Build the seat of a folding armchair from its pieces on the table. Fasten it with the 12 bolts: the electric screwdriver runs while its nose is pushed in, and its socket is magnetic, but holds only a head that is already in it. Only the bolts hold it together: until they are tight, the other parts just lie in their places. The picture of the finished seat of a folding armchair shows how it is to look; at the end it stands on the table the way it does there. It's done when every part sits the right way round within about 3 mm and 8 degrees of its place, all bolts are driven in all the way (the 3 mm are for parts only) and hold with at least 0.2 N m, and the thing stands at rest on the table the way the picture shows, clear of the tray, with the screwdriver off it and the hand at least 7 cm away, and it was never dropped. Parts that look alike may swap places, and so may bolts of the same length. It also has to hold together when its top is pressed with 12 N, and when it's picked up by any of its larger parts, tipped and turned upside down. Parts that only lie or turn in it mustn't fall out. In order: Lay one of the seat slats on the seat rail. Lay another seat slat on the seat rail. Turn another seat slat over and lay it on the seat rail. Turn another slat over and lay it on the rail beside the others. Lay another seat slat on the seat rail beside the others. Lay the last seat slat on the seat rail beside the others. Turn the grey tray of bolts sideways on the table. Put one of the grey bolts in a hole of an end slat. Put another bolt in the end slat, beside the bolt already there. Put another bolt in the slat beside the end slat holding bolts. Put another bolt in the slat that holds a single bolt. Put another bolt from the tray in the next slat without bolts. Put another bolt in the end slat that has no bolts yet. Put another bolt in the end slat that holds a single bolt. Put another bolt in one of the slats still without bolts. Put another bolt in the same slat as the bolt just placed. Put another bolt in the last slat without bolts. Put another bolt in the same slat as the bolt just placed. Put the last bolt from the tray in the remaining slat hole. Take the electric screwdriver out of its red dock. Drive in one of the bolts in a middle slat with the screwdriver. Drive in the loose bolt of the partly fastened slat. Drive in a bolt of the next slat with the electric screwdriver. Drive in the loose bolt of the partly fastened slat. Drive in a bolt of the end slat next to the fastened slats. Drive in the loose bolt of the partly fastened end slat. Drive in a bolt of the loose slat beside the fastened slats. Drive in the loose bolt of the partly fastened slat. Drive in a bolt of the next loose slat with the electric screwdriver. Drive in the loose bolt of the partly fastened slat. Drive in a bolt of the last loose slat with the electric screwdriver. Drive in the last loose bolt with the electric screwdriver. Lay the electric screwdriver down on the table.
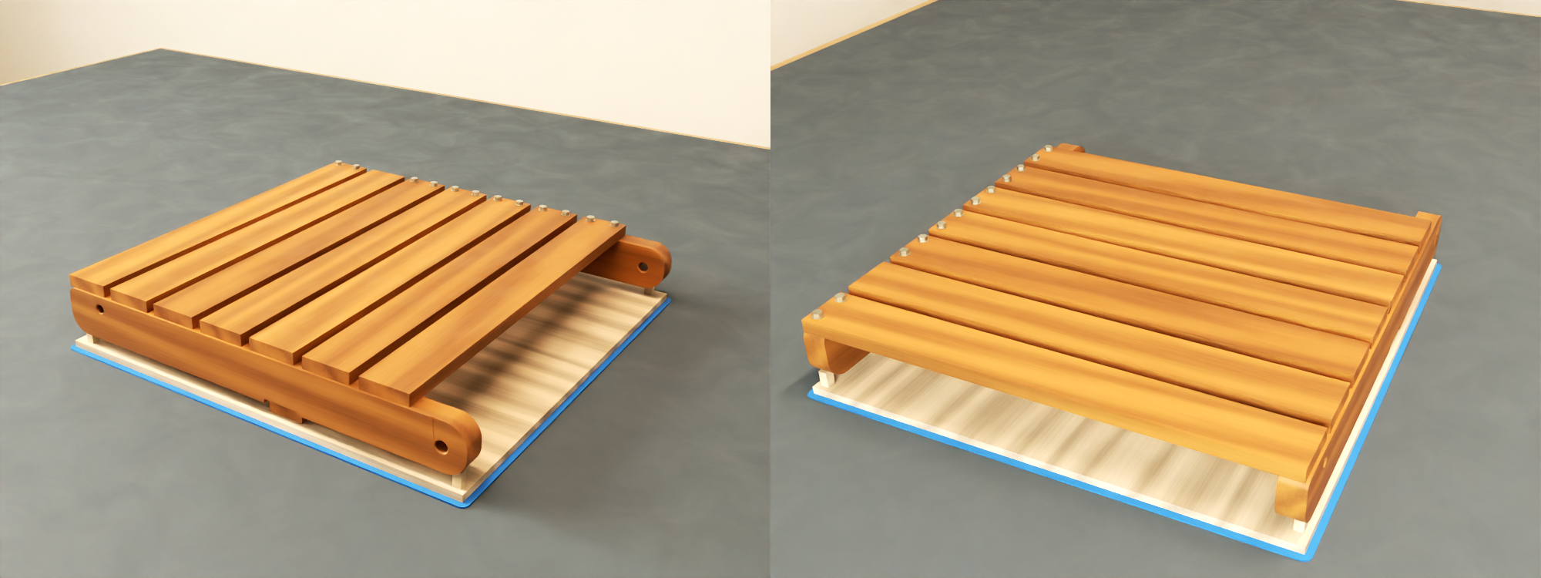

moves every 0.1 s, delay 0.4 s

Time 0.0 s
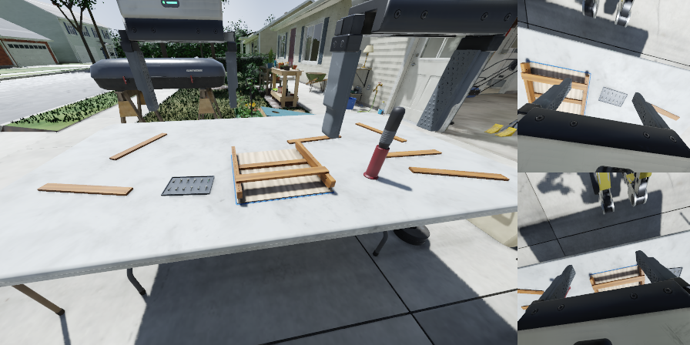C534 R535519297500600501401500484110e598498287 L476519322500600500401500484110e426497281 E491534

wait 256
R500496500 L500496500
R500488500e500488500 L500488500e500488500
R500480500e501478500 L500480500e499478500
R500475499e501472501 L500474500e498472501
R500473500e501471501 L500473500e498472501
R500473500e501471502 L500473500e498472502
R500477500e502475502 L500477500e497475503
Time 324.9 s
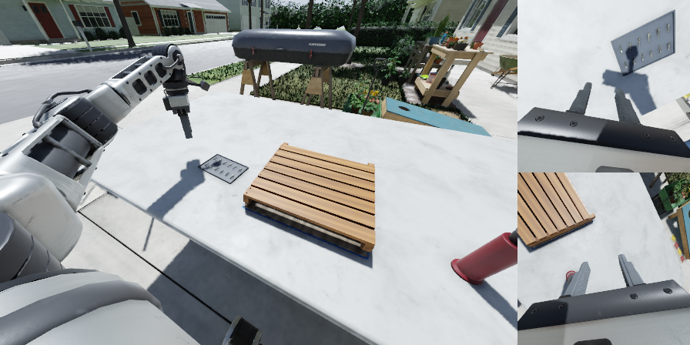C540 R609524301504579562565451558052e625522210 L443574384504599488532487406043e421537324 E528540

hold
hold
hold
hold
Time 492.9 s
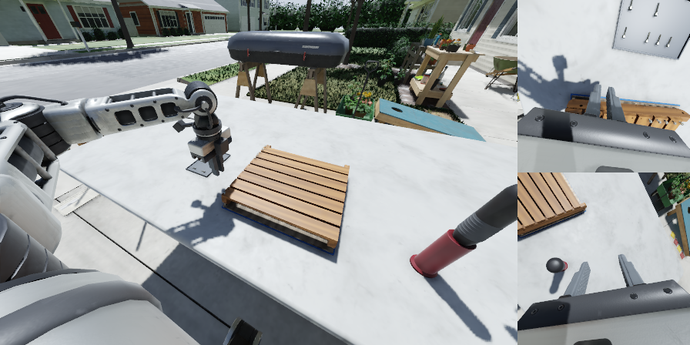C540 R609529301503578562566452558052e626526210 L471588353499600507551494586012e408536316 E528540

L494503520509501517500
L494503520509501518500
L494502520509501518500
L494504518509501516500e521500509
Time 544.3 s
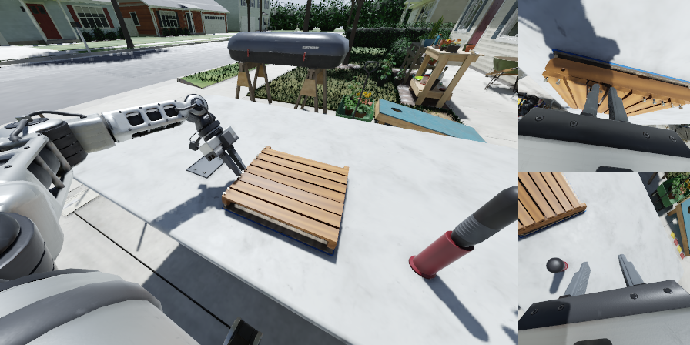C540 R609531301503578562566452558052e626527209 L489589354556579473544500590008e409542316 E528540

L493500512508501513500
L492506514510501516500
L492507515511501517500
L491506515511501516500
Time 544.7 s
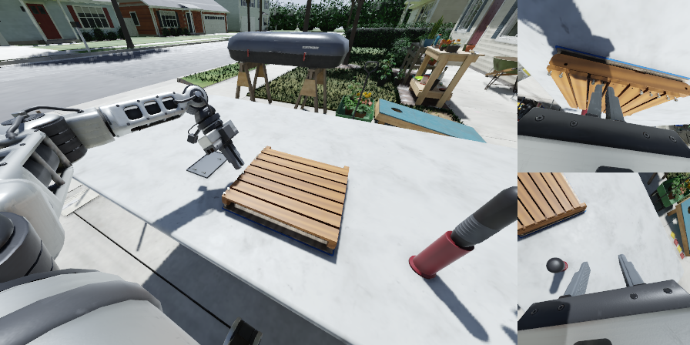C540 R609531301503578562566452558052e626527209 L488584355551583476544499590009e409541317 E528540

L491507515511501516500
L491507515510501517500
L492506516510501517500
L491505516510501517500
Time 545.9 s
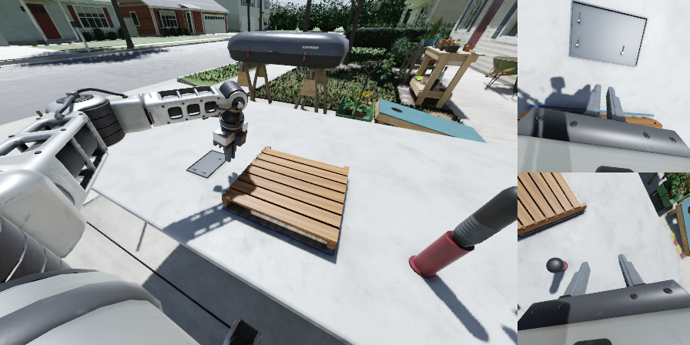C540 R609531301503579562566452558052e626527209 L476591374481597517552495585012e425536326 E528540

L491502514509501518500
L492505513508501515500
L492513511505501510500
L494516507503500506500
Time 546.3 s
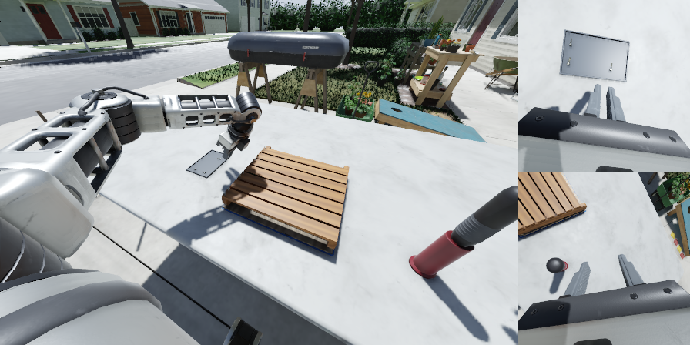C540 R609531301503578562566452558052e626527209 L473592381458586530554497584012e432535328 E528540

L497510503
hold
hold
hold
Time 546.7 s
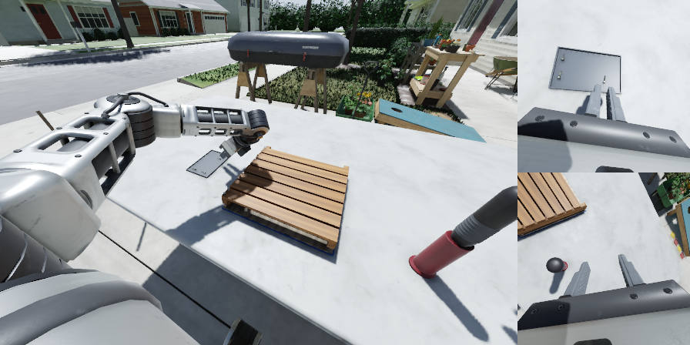C540 R609531301503578562566452558052e626527209 L469596386443573538555500583012e439538330 E528540

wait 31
L498500502
L492502506
L486504509
L486507508
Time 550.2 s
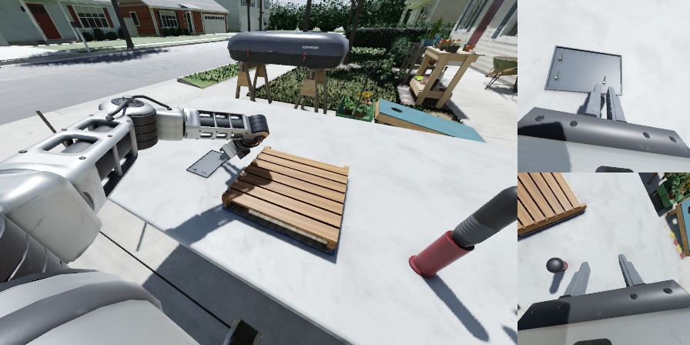C540 R609531301503578562566452558052e626527209 L469597386442572538555500583012e440539330 E528540

L489507506
L495506504
L498505501
L500504500
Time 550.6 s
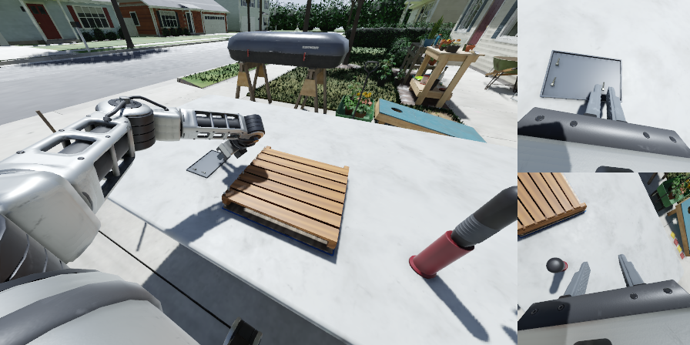C540 R609531301503578562566452558052e626527209 L465598389442572538555500584012e439539330 E528540

hold
hold
L500502500500500500489
hold
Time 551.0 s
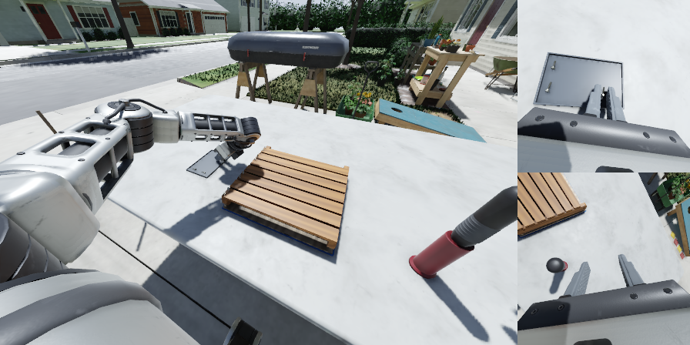C540 R609531301503578562566452558052e626527209 L463601390442572538555500583012e438540330 E528540

hold
hold
hold
hold
hold
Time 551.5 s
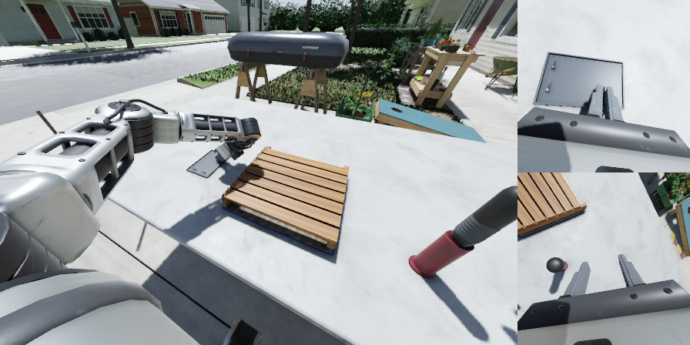C540 R609531301503578562566452558052e626527209 L463601390442572538555500584006e438540330 E528540

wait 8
L501500500
L501492500499501499500
L502482499499500497500
L505482494497499493500
L509489490494499488500
L511495488492499485500
L512496487491499483500
L513495486491499483500
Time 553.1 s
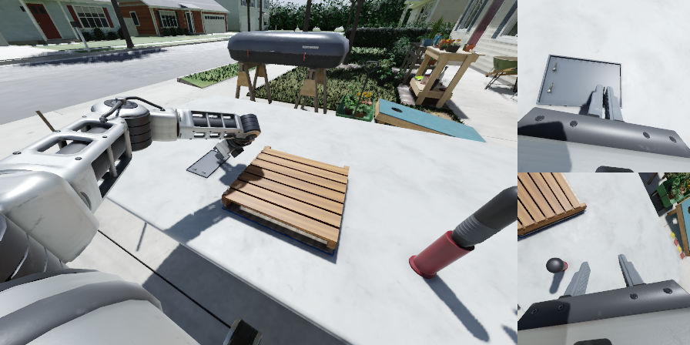C540 R609531301503579562566452558052e626527209 L463597390444573538555499583006e437539329 E528540

L513495485491499483500
L513495485491499483500
L513495485491499483500e487496495
Re500502501 L513495485491499483500
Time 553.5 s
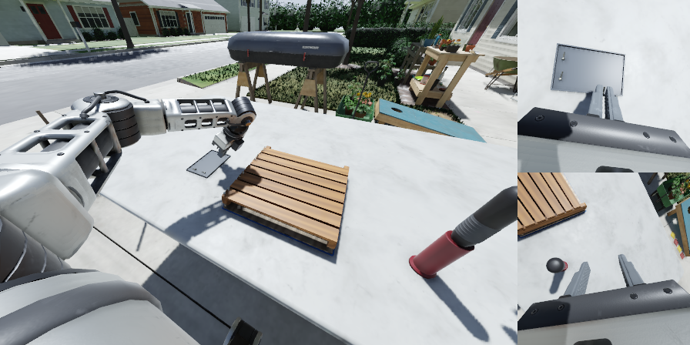C540 R609531301503578562566452558052e626527209 L468594385459587529554497584006e431537328 E528540

L513494485490499484500
L513494485490499484500
L514492486490499483500
L513494485490499483500
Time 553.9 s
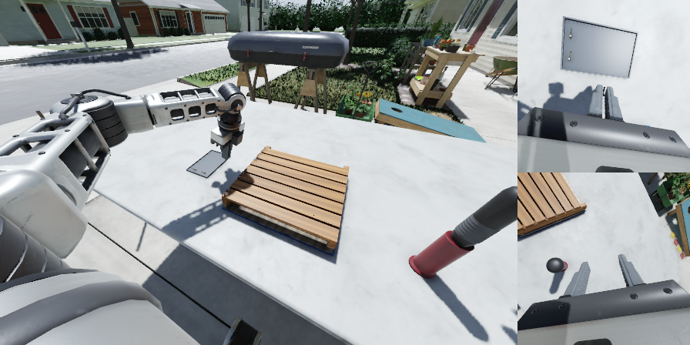C540 R609531301503578562566452558052e626527209 L473592378482597516552495586006e425536326 E528540

L513493486490499484500
L512492485490499484500
L512492485490499484500e491500495
L512492485489499484500
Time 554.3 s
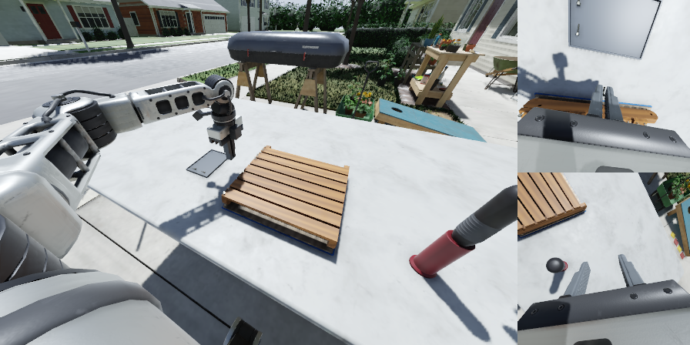C540 R609530301503578562566452558052e626527210 L479588372507600502549495587006e421537324 E528540

L513492486489499484500
L513492486490499485500
L511493487491499486500
L508503490493499489500
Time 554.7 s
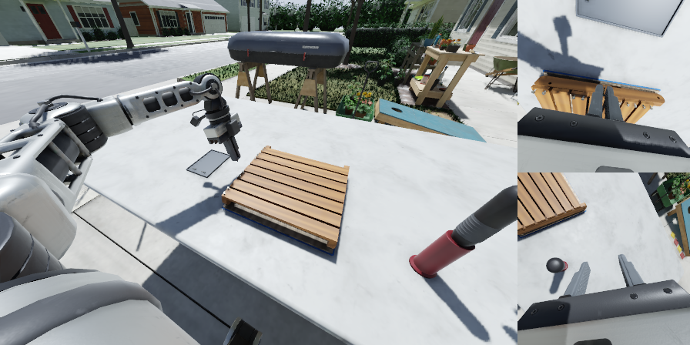C540 R609530301503579562566452558052e626527209 L484586366530595488547496588006e417538321 E528540

L505513495496499493500
L502512498
hold
hold
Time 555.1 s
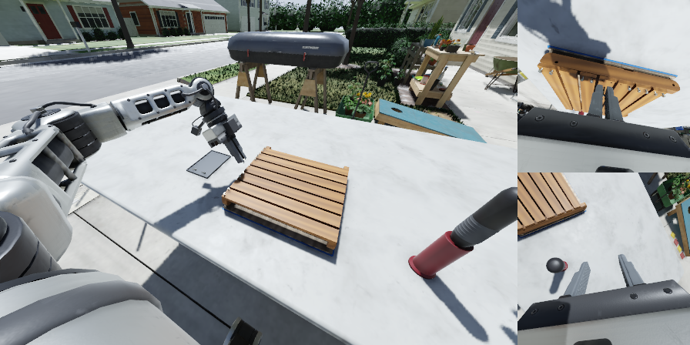C540 R609531301503579562566452558052e626527209 L490583360550583475545499589006e414540320 E528540

hold
hold
hold
hold
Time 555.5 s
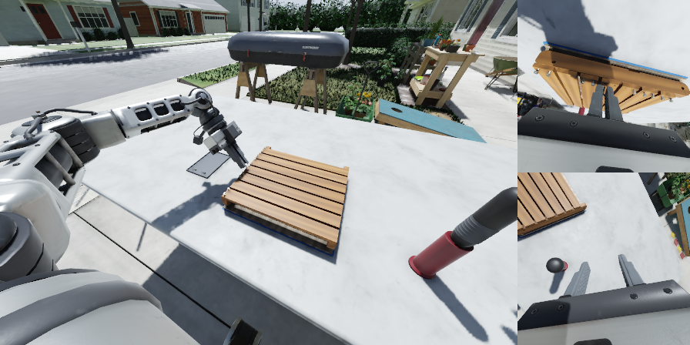C540 R609531301503578562566452558052e626527209 L491586358556579473544500590006e413543319 E528540

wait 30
L500501500
L500502500
L500503500
hold
L500502500
L500502500
L500502500
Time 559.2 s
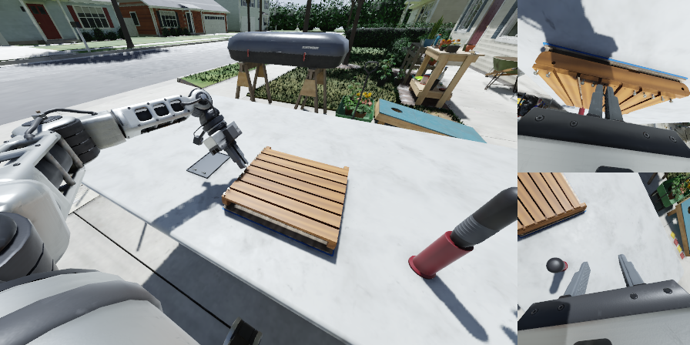C540 R609531301503578562566452558052e626527209 L491587358555579473544500590006e413543319 E528540

hold
L500501500
L500502500
L500503500
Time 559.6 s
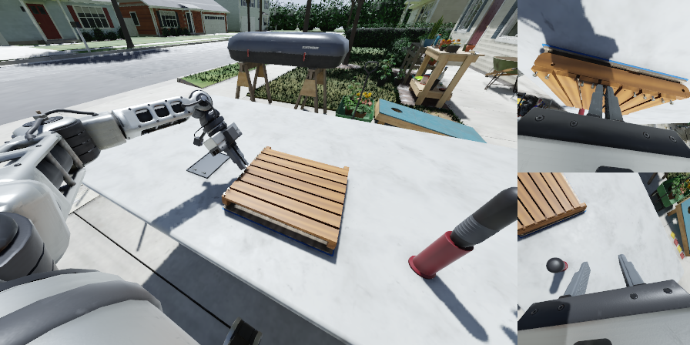C540 R609531301503578562566452558052e626527209 L491588358555579473544500590006e413543319 E528540

L500503500
hold
hold
L500500500
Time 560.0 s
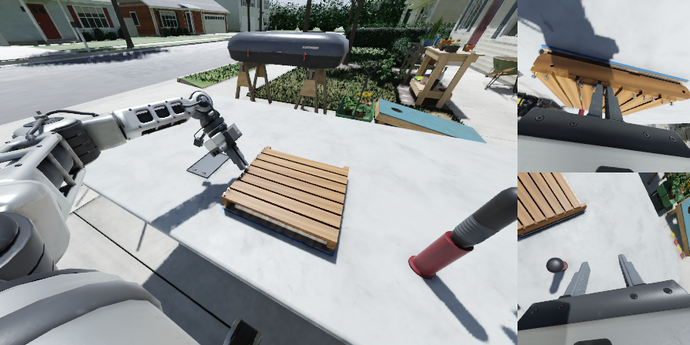C540 R609531301503578562566452558052e626527209 L491588358555579473544500590006e413543319 E528540

hold
hold
hold
hold
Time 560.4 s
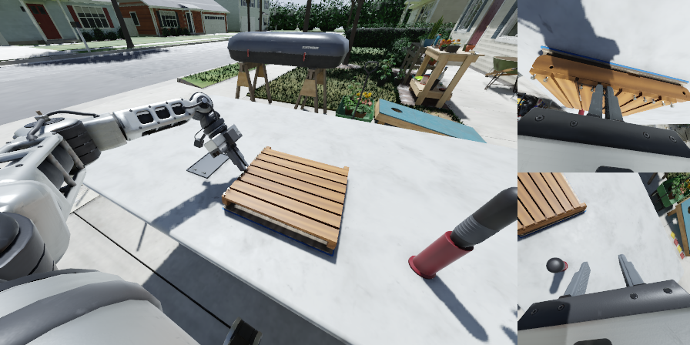C540 R609531301503578562566452558052e626527209 L491589358555579473544500590006e413543319 E528540

hold
L500500500500500500514
L500500500500500500503
hold
L500495499
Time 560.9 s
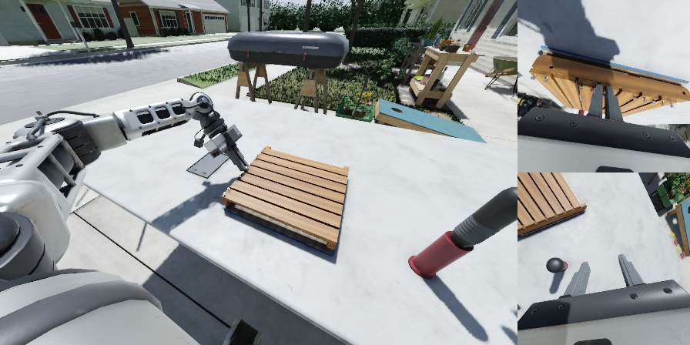C540 R609531301503578562566452558052e626527209 L491589358555579473544500590006e413543319 E528540

L499488500
L496486502502500504500
L492489503504500508504
L487496503506500513500
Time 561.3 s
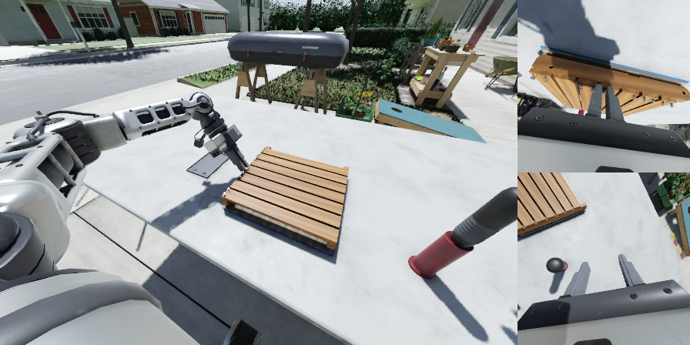C540 R609531301503578562566452558052e626527209 L491589358555579473544500590009e413543319 E528540

L483504504507500516500
L481508506508500517500
L481507506508500517500
L481507506508500518500
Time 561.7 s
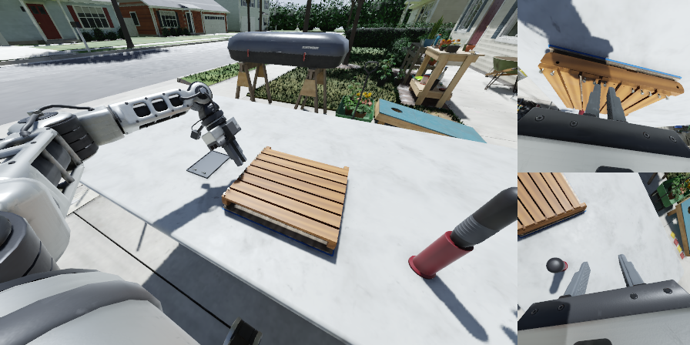C540 R609531301503578562566452558052e626527209 L488584359549584476544500590013e413541319 E528540

L482506506509500518500
L481506506509500518500
L480505506509500518500
L480506505508500518500
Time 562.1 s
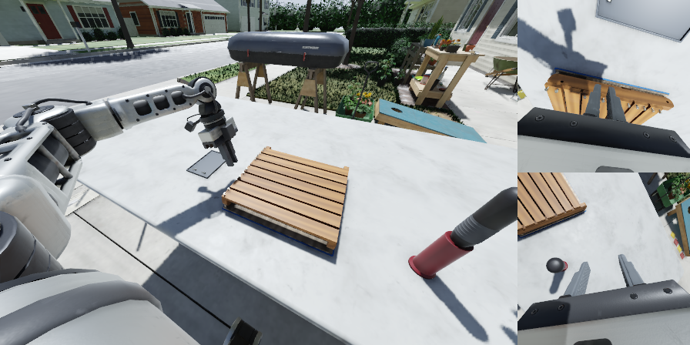C540 R609531301503578562566452558052e626527209 L480587361526596487544500590013e413539319 E528540

L481505506508500517500
L481505506508500517500
L481504506509500518500
L481504506509500518500
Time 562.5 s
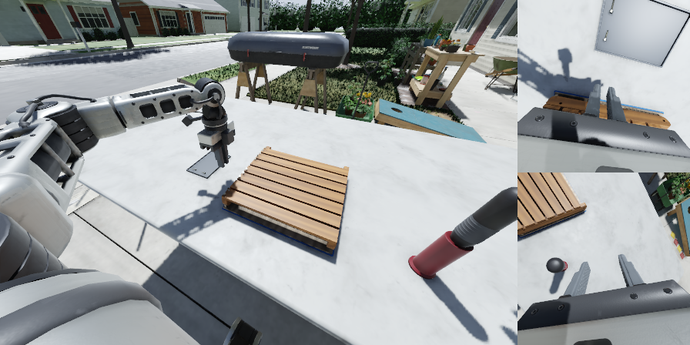C540 R609531301503578562566452558052e626527209 L472589364500600500544500590013e415537320 E528540

L481503506509500518500
L481503506509500517500
L481503505508500517500
L481503505508500518500e507499504
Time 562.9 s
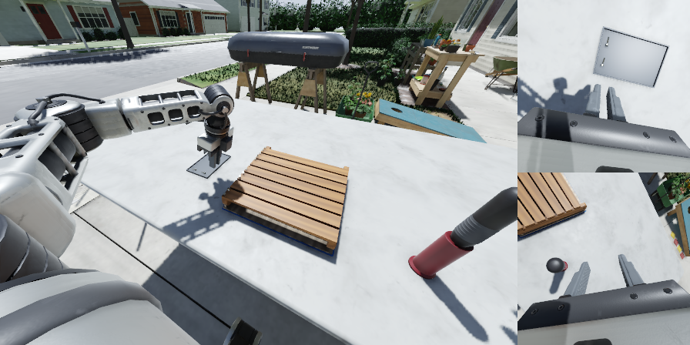C540 R609531301503578562566452558052e626527209 L464591366474596512544500590013e416537321 E528540

L482503505508500517497
L485508505507500513500
L487516504504500508500
L492514503502500504500
